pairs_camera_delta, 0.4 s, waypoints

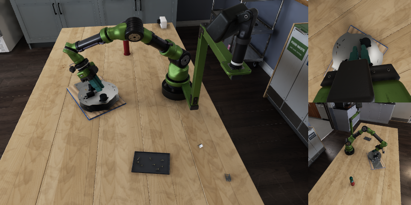R -268 -73 1086, 46 74 50, -23 64 -74, 13. Camera 765, 0 -76 -65

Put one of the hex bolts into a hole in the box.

position x=+26 y=+27 z=-32 rotation rx=+0.2 ry=-20.3 rz=-15.0
